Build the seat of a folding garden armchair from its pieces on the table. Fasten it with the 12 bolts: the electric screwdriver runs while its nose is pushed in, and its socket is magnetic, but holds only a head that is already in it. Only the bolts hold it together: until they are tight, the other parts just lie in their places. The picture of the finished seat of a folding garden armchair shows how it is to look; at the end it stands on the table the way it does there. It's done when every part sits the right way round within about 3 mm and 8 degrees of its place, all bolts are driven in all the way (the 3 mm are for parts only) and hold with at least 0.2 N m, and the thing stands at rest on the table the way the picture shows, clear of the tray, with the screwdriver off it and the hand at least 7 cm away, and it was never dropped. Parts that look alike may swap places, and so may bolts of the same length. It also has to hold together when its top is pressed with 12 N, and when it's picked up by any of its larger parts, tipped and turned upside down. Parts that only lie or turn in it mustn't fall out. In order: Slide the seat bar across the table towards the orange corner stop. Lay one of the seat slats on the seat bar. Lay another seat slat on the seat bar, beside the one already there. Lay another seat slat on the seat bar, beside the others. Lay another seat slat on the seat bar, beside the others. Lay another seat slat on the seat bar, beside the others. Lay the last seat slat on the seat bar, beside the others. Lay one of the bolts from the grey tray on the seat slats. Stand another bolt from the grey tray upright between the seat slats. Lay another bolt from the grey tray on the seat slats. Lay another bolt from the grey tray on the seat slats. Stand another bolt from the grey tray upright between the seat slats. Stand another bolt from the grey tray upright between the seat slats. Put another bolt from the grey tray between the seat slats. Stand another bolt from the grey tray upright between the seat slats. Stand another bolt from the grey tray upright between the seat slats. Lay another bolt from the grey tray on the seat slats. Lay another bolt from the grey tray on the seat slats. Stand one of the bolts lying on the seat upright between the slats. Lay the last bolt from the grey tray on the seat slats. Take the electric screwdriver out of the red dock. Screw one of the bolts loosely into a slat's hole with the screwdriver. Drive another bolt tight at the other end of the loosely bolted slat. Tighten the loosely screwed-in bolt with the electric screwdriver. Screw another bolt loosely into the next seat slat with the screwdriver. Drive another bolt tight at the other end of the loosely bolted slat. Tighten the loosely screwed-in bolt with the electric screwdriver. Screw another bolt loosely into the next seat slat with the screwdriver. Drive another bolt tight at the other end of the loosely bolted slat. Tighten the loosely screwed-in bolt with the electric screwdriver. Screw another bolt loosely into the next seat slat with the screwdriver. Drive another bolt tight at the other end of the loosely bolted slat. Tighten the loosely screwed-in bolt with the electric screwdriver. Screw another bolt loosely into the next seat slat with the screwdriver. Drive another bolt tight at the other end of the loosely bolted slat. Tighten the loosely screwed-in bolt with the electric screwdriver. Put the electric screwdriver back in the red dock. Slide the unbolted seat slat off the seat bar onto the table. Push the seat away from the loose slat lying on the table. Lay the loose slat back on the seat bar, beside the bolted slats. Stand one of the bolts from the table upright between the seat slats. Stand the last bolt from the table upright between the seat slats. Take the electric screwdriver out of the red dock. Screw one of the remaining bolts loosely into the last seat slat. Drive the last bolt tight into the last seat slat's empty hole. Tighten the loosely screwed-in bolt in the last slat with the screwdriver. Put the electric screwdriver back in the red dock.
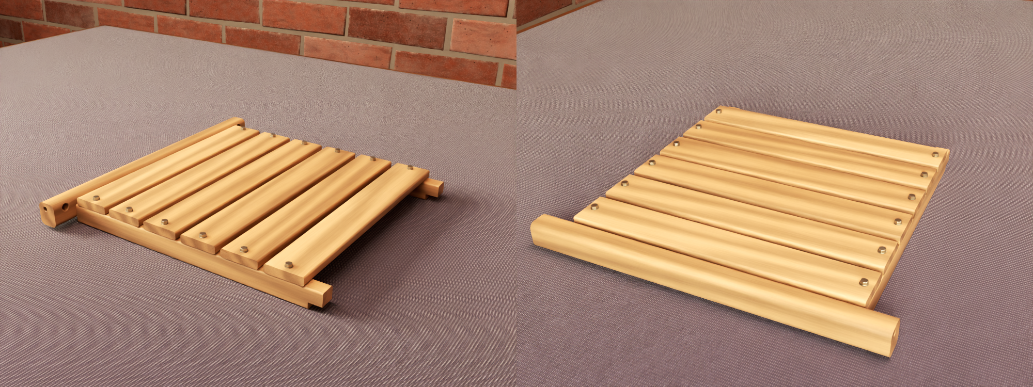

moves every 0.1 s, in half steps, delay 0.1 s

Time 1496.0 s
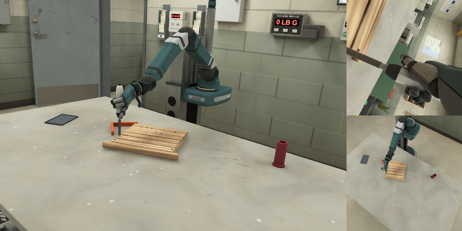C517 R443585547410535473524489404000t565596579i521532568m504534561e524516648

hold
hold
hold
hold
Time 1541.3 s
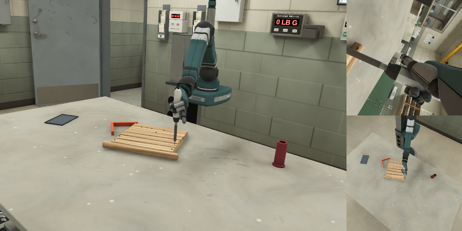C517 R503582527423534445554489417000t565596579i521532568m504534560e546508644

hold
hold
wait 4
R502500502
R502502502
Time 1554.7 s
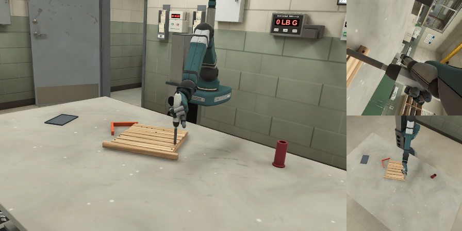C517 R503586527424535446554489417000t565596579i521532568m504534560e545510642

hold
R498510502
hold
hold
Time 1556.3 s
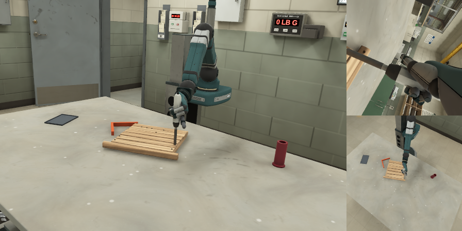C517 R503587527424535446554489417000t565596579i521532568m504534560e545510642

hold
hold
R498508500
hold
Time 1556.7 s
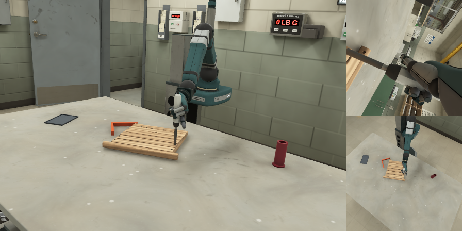C517 R503587527424535446554489417000t565596579i521532568m504534560e545510642

hold
hold
hold
hold
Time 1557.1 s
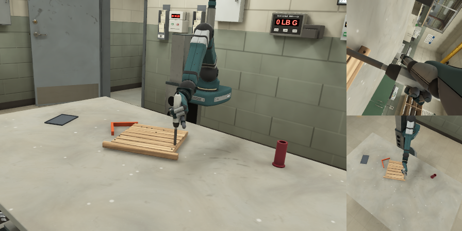C517 R503587527424535446554489417000t565596579i521532568m504534560e545510642

R500510502
hold
hold
R498508500
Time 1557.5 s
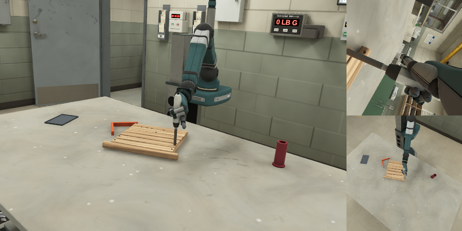C517 R503587527424535446554489417000t565596579i521532568m504534560e545510642

hold
hold
R500510500
hold
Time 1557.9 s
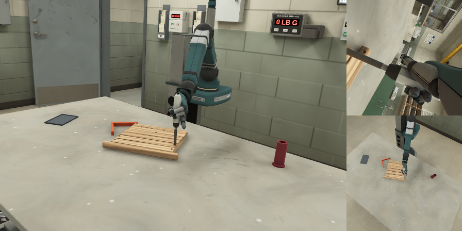C517 R503587527424535446554489417000t565596579i521532568m504534560e545510642

hold
R498510502
hold
hold
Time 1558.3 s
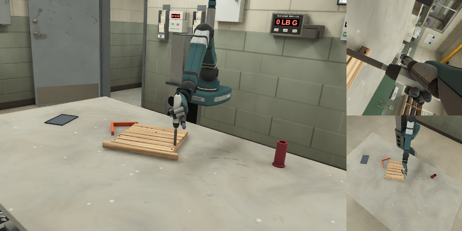C517 R503588527424535446554489417000t565596579i521532568m504534560e545510642

hold
R500510500
hold
hold
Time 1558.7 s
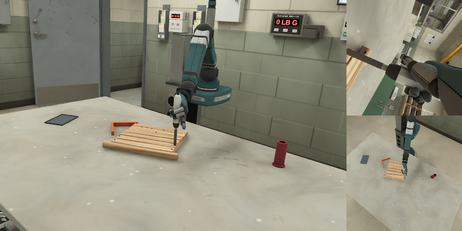C517 R503588527424535446554489417000t565596579i521532569m504534560e545511642

R498512502
hold
R496510502
hold
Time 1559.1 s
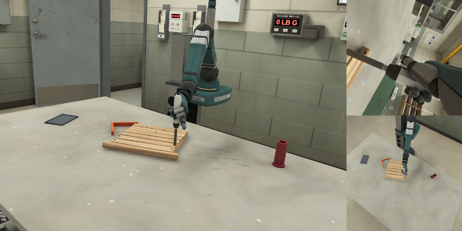C517 R503588527424535445554489417000t565596579i521532568m504534560e545511642

hold
hold
hold
hold
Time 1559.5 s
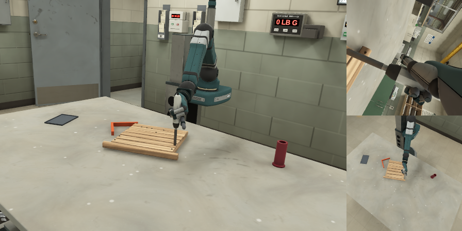C517 R503588527424535446554489417000t565596579i521532568m504534560e545511642

R500512500
hold
hold
hold
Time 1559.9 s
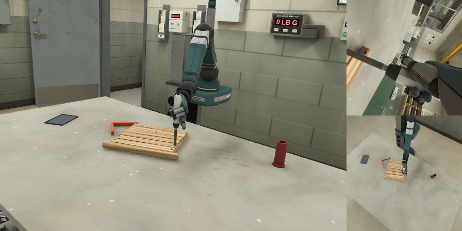C517 R503588527424535446554489417000t565596579i521532568m504534560e545511642

hold
R498510502
hold
R498512502
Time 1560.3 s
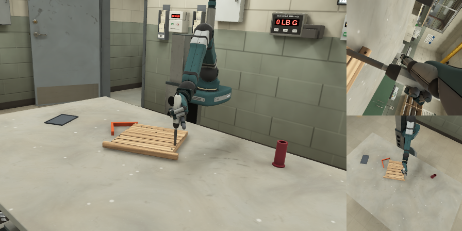C517 R503588527424535446554489417000t565596579i521532568m504534560e545511642

hold
hold
hold
hold
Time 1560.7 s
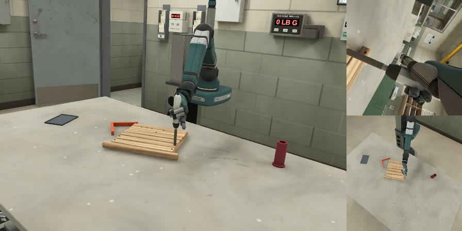C517 R503588527424535446554489417000t565596579i521532568m504534560e545511642

hold
hold
hold
hold
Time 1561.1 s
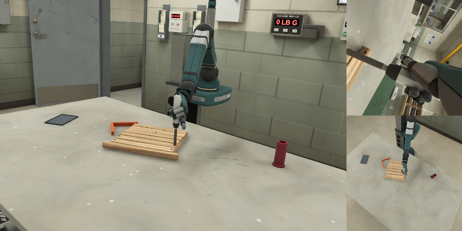C517 R503588527424535446554489417000t565596579i521532568m504534560e545511642

hold
hold
hold
hold
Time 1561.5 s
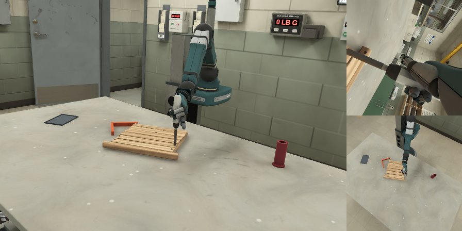C517 R503588527424535446554489417000t565596579i521532568m504534560e545511642

hold
hold
hold
hold
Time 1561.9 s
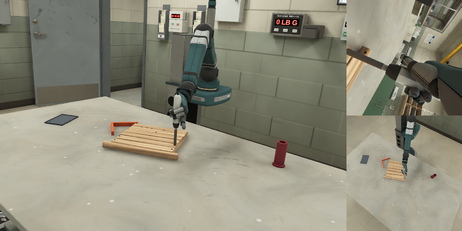C517 R503588527424535446554488417000t565596579i521532568m504534560e545511642

hold
hold
hold
hold
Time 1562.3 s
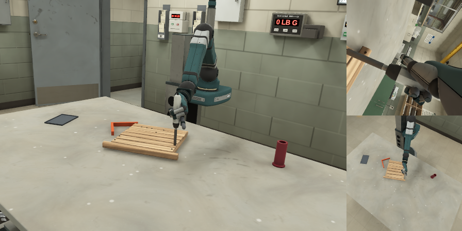C517 R503588527424535446554488417000t565596579i521532568m504534560e545511642

hold
hold
hold
hold
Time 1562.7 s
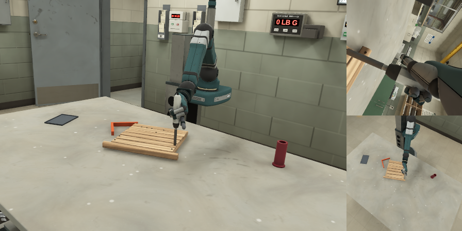C517 R503588527424535446554488417000t565596579i521532568m504534560e545511642

hold
hold
hold
hold
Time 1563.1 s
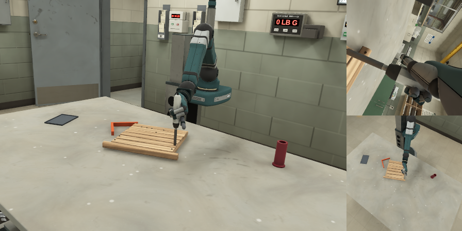C517 R503588527424535446554489417000t565596579i521532568m504534560e545511642

hold
hold
hold
hold
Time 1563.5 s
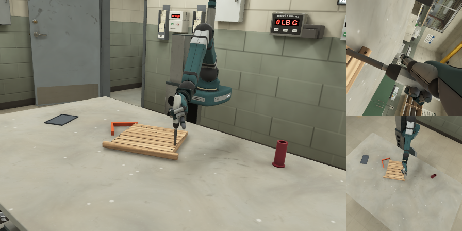C517 R503588527424535446554489417000t565596579i521532568m504534560e545511642

hold
hold
hold
hold
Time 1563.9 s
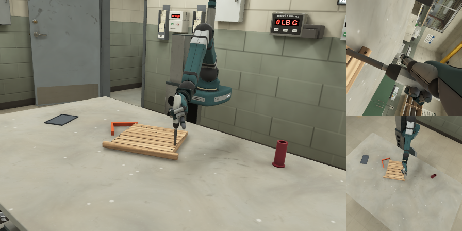C517 R503588527424535446554489417000t565596579i521532568m504534560e545511642

hold
hold
hold
hold
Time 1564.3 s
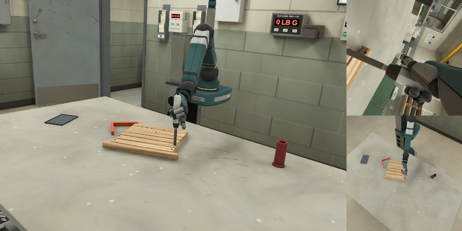C517 R503588527424535446554489417000t565596579i521532568m504534560e545511642

hold
hold
hold
hold
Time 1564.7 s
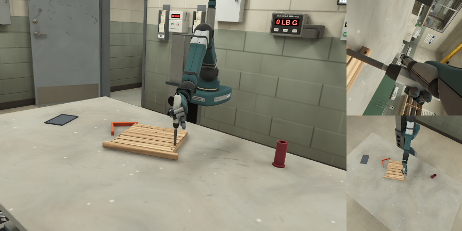C517 R503588527424535446554489417000t565596579i521532568m504534560e545511642

hold
hold
hold
hold
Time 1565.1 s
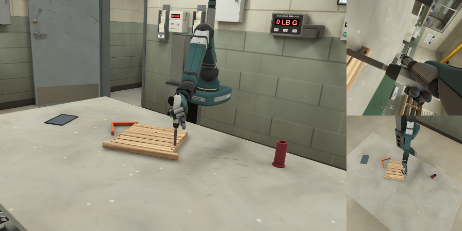C517 R503588527424535446554489417000t565596579i521532568m504534560e545511642

hold
hold
hold
R490508500502502494500
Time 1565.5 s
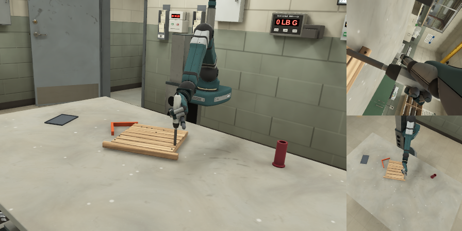C517 R503588527424535446554489417000t565596579i521532568m504534560e545511642

R478504502502508484500
R466508504502512474500
R462514504502514468500
R462520506504516466500
